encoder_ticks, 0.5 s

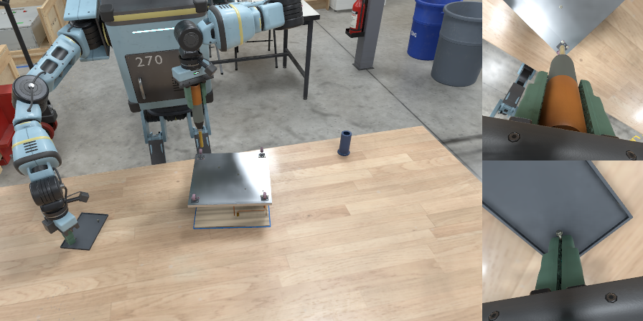R joints 93 31 -120 49 -73 56 -116, 574 -360 15, 0 0 -100, 75 66 0, 1. L joints 124 29 -97 112 -74 86 103, 394 89 340, 0 0 -100, 37 -93 0, 34. Torso joints 486. Base. Camera 1445 56 927, -77 12 -62, 18 98 -4
3103,2403,679,2610,1218,2681,732,1,3456,2380,942,3327,1204,3025,3224,34,486,0,0,2048

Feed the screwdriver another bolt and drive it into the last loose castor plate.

3103,2405,677,2614,1216,2681,735,0,3458,2379,943,3326,1205,3026,3224,1,486,0,0,2048
